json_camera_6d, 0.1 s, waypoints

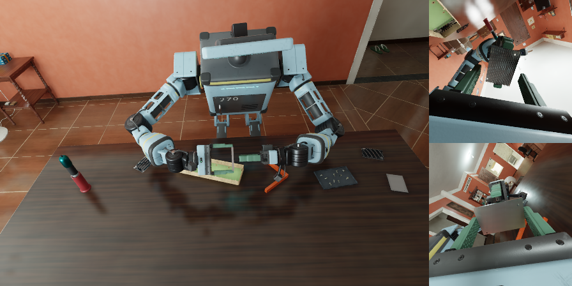R 59 59 920, 100 -4 -7, 4 100 -1, 85. L 104 57 922, -100 5 6, -6 -1 -100, 72. Base. Camera 887, -8 -72 -69
{"right": {"position": [0.059, 0.059, 0.920], "rotation": [-0.070, -0.007, -0.998, 0.044, 0.999, -0.010], "gripper": 0.085}, "left": {"position": [0.104, 0.057, 0.922], "rotation": [0.051, 0.999, -0.015, -0.063, -0.012, -0.998], "gripper": 0.072}, "base": [0.000, 0.000, 0.000]}

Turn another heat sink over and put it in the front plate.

{"right": {"position": [0.059, 0.059, 0.920], "rotation": [-0.070, -0.007, -0.998, 0.044, 0.999, -0.010], "gripper": 0.072}, "left": {"position": [0.104, 0.057, 0.922], "rotation": [0.053, 0.999, -0.014, -0.063, -0.011, -0.998], "gripper": 0.068}, "base": [0.000, 0.000, 0.000]}
